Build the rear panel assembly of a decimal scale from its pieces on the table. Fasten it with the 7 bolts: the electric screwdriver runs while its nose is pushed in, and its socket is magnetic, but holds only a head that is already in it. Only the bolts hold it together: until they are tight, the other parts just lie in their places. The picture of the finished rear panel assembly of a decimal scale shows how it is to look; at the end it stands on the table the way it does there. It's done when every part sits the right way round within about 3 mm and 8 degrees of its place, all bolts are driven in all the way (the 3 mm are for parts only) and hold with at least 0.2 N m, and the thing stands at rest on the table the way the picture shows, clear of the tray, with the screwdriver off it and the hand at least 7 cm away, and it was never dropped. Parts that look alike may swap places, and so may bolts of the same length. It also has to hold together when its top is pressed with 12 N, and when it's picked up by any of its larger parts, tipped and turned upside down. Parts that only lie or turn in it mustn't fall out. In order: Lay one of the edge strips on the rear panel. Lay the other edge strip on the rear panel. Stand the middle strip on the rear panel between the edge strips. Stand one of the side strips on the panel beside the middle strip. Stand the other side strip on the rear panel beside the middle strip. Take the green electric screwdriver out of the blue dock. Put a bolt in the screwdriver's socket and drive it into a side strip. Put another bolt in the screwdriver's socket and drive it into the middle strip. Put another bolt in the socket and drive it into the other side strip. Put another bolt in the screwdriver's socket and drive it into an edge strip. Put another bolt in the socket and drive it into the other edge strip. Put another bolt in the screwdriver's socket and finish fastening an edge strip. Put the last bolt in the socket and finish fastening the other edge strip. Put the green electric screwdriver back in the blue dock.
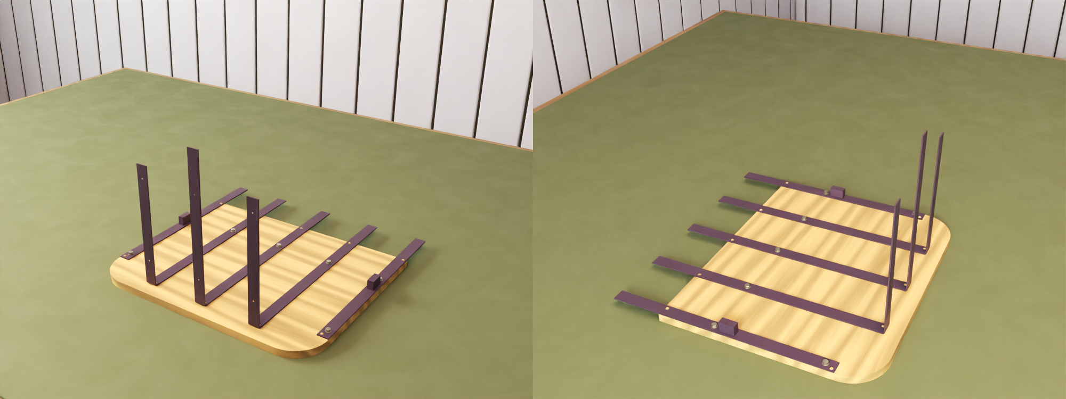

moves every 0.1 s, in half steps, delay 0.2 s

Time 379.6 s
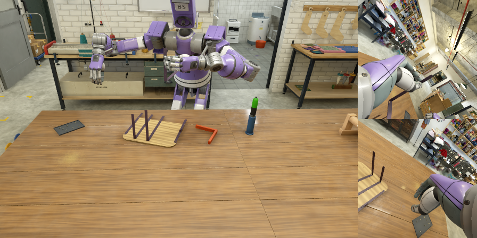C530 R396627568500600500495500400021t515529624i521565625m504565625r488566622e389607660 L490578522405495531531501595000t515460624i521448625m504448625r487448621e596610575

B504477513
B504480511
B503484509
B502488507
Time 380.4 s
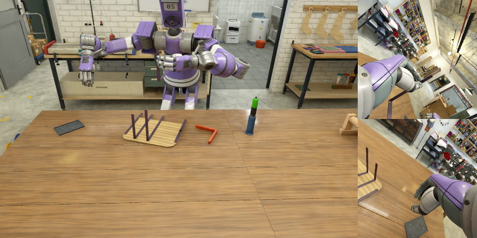C530 R386627562500600500502500400021t515529624i521565625m504565625r488566622e373607654 L483578522403495524524501597000t515460624i521448625m504448625r487448621e585610582

hold
hold
hold
hold
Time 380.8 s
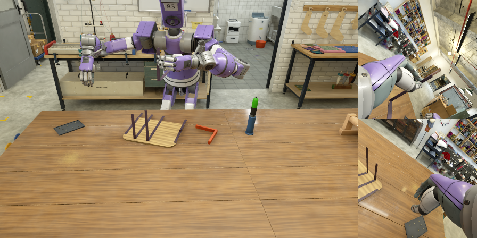C530 R387627562500600500502500400021t515529624i521565625m504565625r488566622e373607654 L483579522403495524524501597000t515460624i521448625m504448625r487448621e585610582

hold
hold
hold
hold
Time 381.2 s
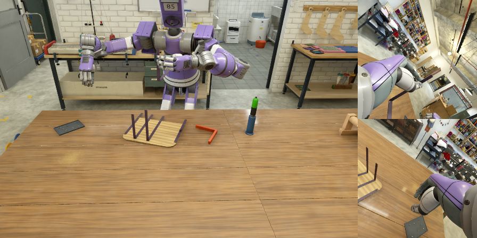C530 R387627562500600500502500400021t515529624i521565625m504565625r488566622e373607654 L483579522403495524524500597000t515460624i521448625m504448625r487448621e585610582

hold
hold
hold
hold
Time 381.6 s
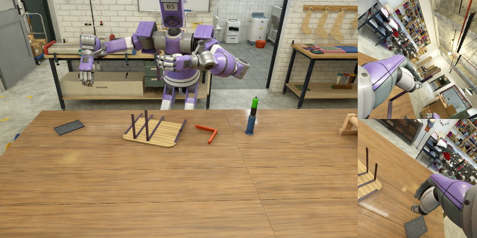C530 R387627562500600500502500400021t515529624i521565625m504565625r488566622e373607654 L483579522403495524524501597000t515460624i521448625m504448625r487448621e585610582

hold
hold
hold
hold
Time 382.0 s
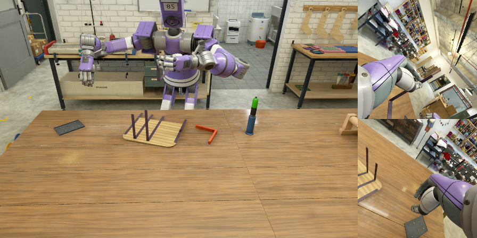C530 R387627562500600500502500400021t515529624i521565625m504565625r488566622e373607654 L483578522403495524524501597000t515460624i521448625m504448625r487448621e585610582

hold
hold
hold
hold
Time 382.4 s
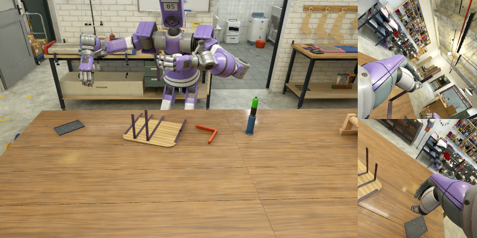C530 R387627562500600500502500400021t515529624i521565625m504565625r488566622e373607654 L483578522403495524524501597000t515460624i521448625m504448625r487448621e585610582

hold
hold
hold
hold
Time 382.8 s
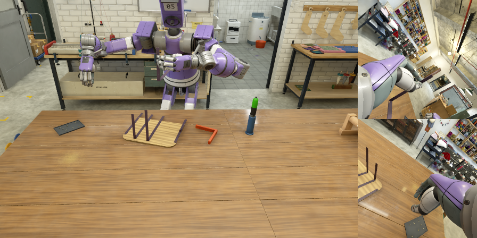C530 R387627562500600500502500400021t515529624i521565625m504565625r488566622e373607654 L483578522403495524524501597000t515460624i521448625m504448625r487448621e585610582

hold
hold
hold
hold
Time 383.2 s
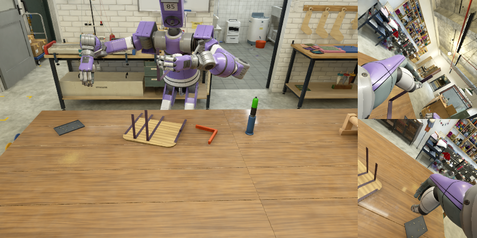C530 R387627562500600500502500400021t515529624i521565625m504565625r488566622e373607654 L483578522403495524524501597000t515460624i521448625m504448625r487448621e585610582

hold
hold
hold
hold
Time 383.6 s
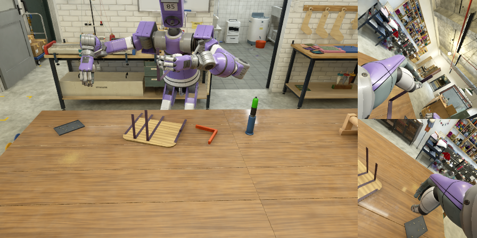C530 R387627562500600500502500400021t515529624i521565625m504565625r488566622e373607654 L483578522403495524524501597000t515460624i521448625m504448625r487448621e585610582

hold
hold
hold
hold
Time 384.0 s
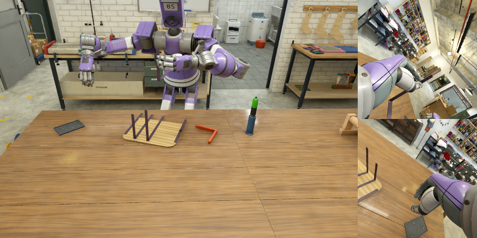C530 R387627562500600500502500400021t515529624i521565625m504565625r488566622e373607654 L483578522403495524524501597000t515460624i521448625m504448625r487448621e585610582

hold
hold
hold
hold
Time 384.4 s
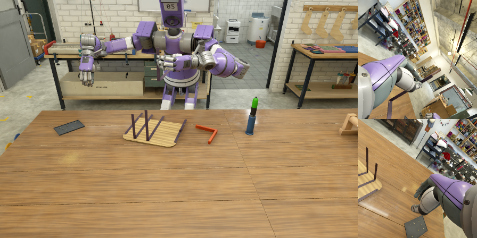C530 R387627562500600500502500400021t515529624i521565625m504565625r488566622e373607654 L483578522403495524524501597000t515460624i521448625m504448625r487448621e585610582

hold
hold
hold
hold
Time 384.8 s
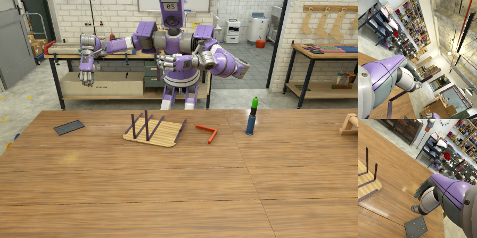C530 R387627562500600500502500400021t515529624i521565625m504565625r488566622e373607654 L483578522403495524524501597000t515460624i521448625m504448625r487448621e585610582

hold
hold
hold
hold
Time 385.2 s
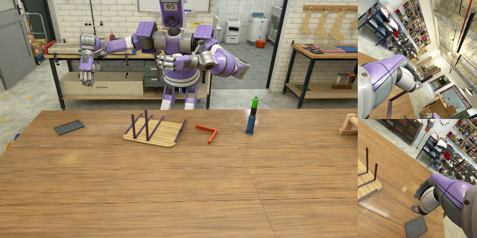C530 R387627562500600500502500400021t515529624i521565625m504565625r488566622e373607654 L483578522403495524524501597000t515460624i521448625m504448625r487448621e585610582

hold
hold
hold
hold
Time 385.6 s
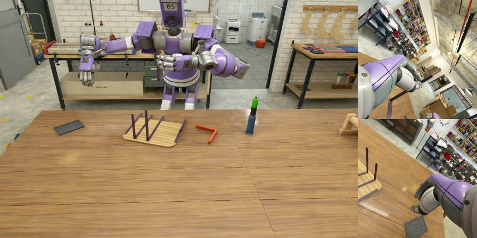C530 R387627562500600500502500400021t515529624i521565625m504565625r488566622e373607654 L483578522403495524524501597000t515460624i521448625m504448625r487448621e585610582

hold
hold
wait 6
Lr501503498
hold
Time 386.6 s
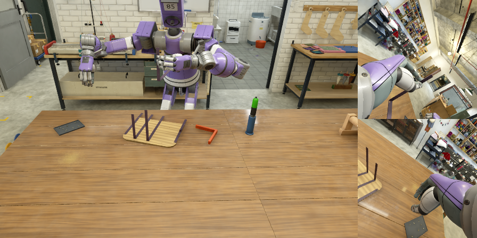C530 R387627562500600500502500400021t515529624i521565625m504565625r488566622e373607654 L483579522403495524524501597000t515460624i521448625m504448625r487448621e585610582

hold
Lr500502499
hold
hold
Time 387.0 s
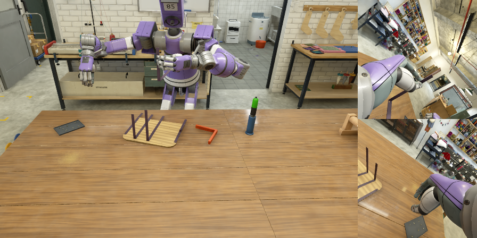C530 R387627562500600500502500400021t515529624i521565625m504565625r488566622e373607654 L483578522403495524524501597000t515460624i521448625m504448625r488448621e585610582

L500504500t502491497i499504499
L497524500t502492497
R504502501500498500500 L494548503i500503499r501502499
R524512505501494501500 L493572501503500500500t501493498
